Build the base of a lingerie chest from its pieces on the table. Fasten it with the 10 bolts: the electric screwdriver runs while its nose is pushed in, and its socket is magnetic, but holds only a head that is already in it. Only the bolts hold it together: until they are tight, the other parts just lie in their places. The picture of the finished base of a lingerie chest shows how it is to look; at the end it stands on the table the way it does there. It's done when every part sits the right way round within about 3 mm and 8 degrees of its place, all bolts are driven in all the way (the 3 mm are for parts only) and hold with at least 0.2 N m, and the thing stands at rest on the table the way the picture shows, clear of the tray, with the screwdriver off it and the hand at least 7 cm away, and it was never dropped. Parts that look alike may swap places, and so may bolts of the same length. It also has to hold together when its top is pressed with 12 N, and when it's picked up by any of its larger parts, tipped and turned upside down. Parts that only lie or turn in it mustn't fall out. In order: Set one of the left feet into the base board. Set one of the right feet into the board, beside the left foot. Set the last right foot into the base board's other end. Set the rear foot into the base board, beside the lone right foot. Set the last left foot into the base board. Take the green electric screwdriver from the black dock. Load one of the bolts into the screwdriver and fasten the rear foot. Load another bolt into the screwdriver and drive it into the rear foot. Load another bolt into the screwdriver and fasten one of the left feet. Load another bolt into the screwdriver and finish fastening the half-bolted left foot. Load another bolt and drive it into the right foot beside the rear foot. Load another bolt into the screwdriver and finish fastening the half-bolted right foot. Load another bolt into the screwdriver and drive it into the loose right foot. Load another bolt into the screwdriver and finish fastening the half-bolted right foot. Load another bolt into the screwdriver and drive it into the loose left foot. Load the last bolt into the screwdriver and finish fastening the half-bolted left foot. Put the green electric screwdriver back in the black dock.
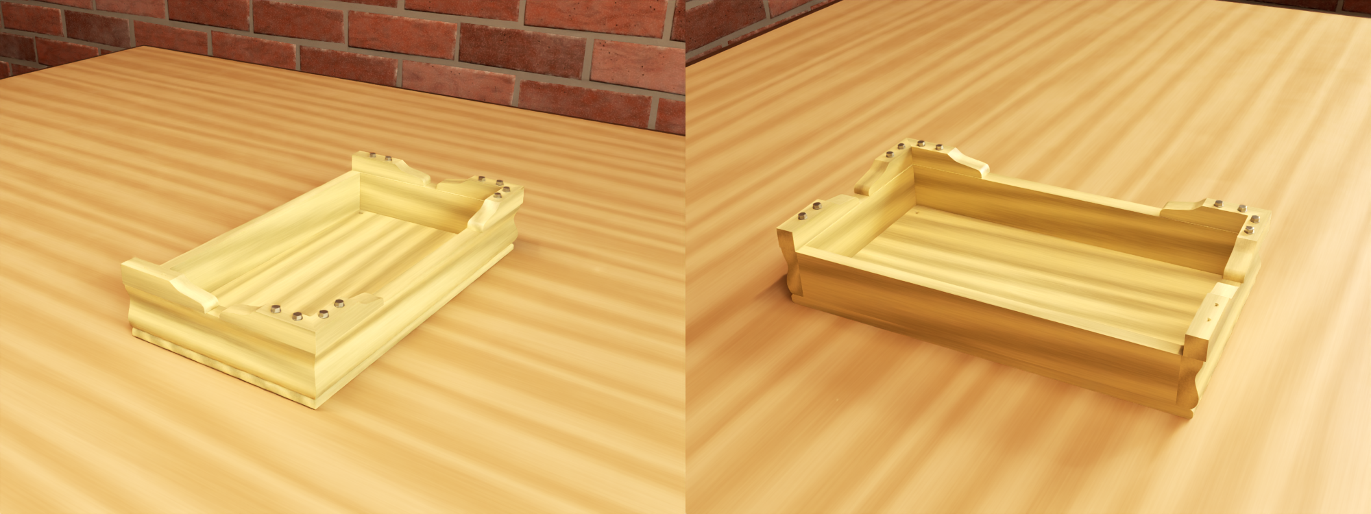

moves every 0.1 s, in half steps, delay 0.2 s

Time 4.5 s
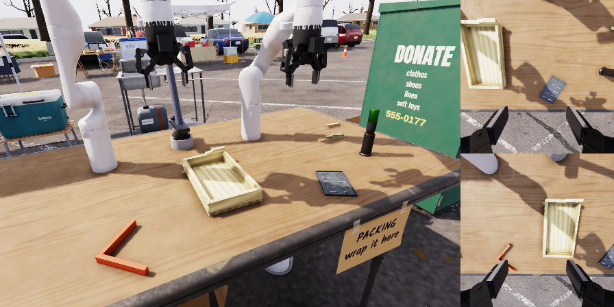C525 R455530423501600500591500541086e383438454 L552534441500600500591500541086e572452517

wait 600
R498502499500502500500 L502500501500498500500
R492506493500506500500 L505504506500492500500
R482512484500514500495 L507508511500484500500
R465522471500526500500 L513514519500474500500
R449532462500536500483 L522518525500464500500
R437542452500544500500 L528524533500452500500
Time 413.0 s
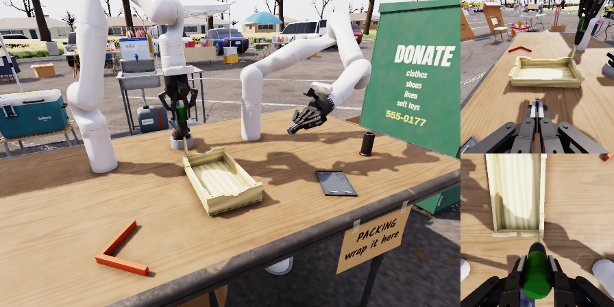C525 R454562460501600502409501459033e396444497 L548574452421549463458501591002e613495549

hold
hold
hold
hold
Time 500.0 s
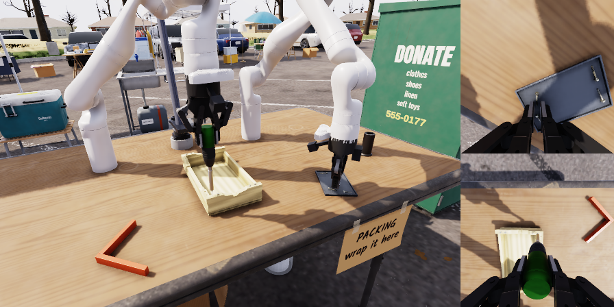C525 R483557392499600503409500459033e447471459 L577605416500600499549501587009e564471472

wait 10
R500500500 L499502502
R500504500 L498506501500502500500
R500510500 L498510501
R500514500 L496512501
R499516502 L498512499
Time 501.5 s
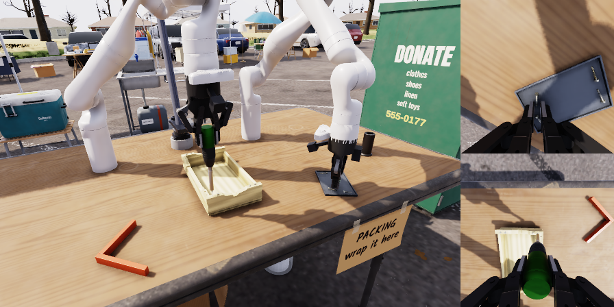C525 R483557392499600503409500459033e447471459 L577606417500600499550501587009e564471472

R498514501 L500510500
R498514501 L500508500
R497514503 L500506500
R497516503499500502500
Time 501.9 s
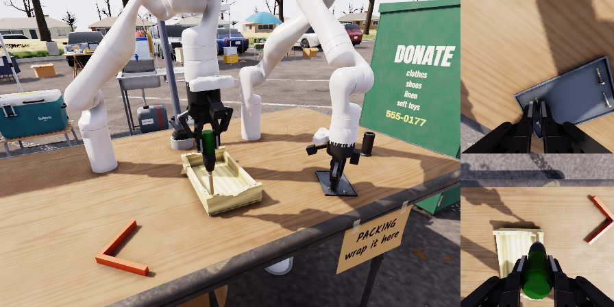C525 R483560392499600503409500459033e448472459 L577608417500600499550500587009e564473471

R499514504 L500504500501502498497
hold
R498514501 L500504500500500500500
L500502500500500500503
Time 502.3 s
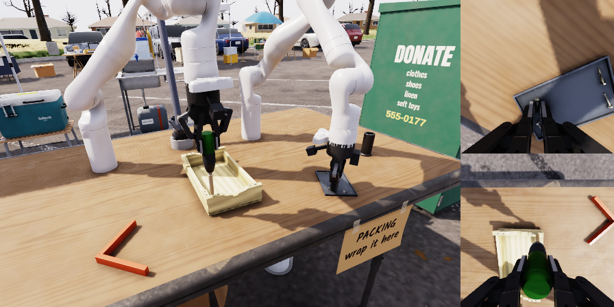C525 R483561392500600502409501459033e448472460 L577609417501600500550500586009e564473470

L500502500500500500495
hold
hold
hold
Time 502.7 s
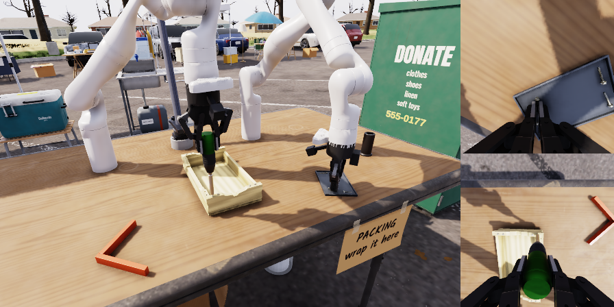C525 R483561392500600502409501459033e448472460 L577609417501600500551500586003e564473470

hold
hold
hold
hold
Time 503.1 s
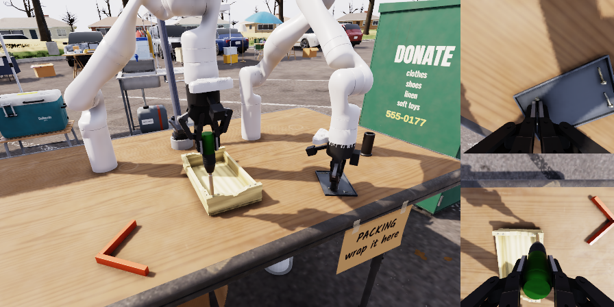C525 R483561392500600502409501459033e448472460 L577609416501600500551500586002e564473470

R498512501
hold
R498514501
hold
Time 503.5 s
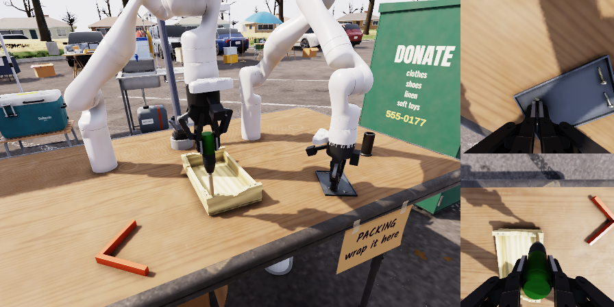C525 R483561392500600502409501459033e448472460 L577609416501600500551500586002e564473470

hold
hold
hold
R498514501
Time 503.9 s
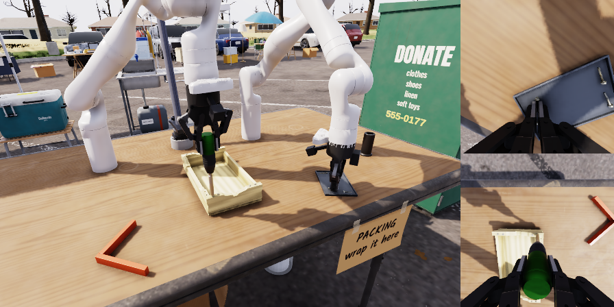C525 R483562392500600502409501459033e448472460 L577609416501600500551500586002e564473470

hold
hold
hold
hold
